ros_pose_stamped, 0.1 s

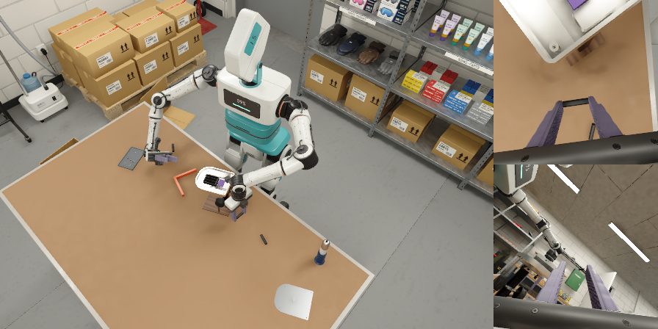R 467 -208 220, 17 82 55, 76 -46 45, 42. L 491 209 113, 0 -1 -100, -98 22 0, 53. Base. Camera 1198 712 1615, -52 -33 -79, -54 84 0
right_pose: {position: {x: 0.4675, y: -0.2075, z: 0.2202}, orientation: {x: -0.271, y: -0.392, z: -0.811, w: 0.340}}
right_gripper: {position: 0.0420}
left_pose: {position: {x: 0.4908, y: 0.2094, z: 0.1133}, orientation: {x: 0.624, y: -0.782, z: 0.003, w: 0.001}}
left_gripper: {position: 0.0531}
base: {forward: 0.0000, left: 0.0000, turn_left: 0.000}

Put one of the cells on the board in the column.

right_pose: {position: {x: 0.4675, y: -0.2075, z: 0.2201}, orientation: {x: -0.272, y: -0.392, z: -0.810, w: 0.340}}
left_pose: {position: {x: 0.4876, y: 0.1992, z: 0.1618}, orientation: {x: 0.558, y: -0.830, z: 0.001, w: -0.001}}
left_gripper: {position: 0.0432}
